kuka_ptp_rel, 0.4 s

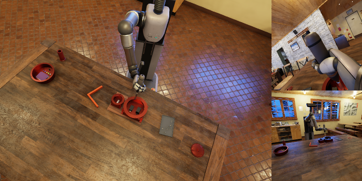R joints 119 6 13 116 -21 84 63, 549 -11 233, 54 84 -10, 83 -50 24, 0, tips 13 39 102, 17 47 104, 4 47 103, -10 46 102. Torso joints 772. Base. Camera 1151 -87 1168, -52 2 -85, -13 99 10

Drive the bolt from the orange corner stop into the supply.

PTP_REL {A1 -7.25, A2 -0.38, A3 -0.74, A4 -6.47, A5 -1.79, A6 1.13, A7 0.89}
